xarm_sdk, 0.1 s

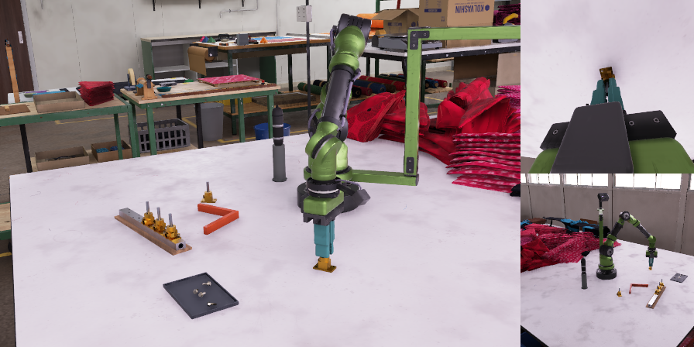R 390 98 44, 0 0 -100, -99 16 0, 9. Camera 1451 399 540, -89 -36 -29, -37 93 -4
arm.set_servo_cartesian([390.2, 98.5, 43.8, 179.9, -0.2, -99.1])
arm.set_gripper_position(82)

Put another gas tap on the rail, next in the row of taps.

arm.set_servo_cartesian([389.9, 98.3, 44.1, 179.9, -0.2, -99.2])
arm.set_gripper_position(0)
